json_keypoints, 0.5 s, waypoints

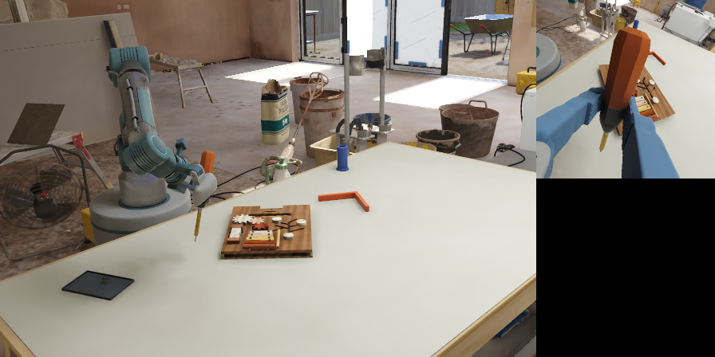R 533 -80 196, -19 78 -60, 97 24 0, 33. Base. Camera 1688 -878 713, -71 62 -34, 67 74 -5
{"arm": {"points": [555.7, -173.0, 268.3, 506.8, -86.1, 196.4, 558.6, -73.3, 196.6]}, "base": [0.0, 0.0, 0.000]}

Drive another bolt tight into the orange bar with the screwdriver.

{"arm": {"points": [615.4, -114.3, 246.1, 569.9, -9.2, 205.2, 608.3, 0.0, 205.2]}, "base": [0.1, -0.9, 0.000]}
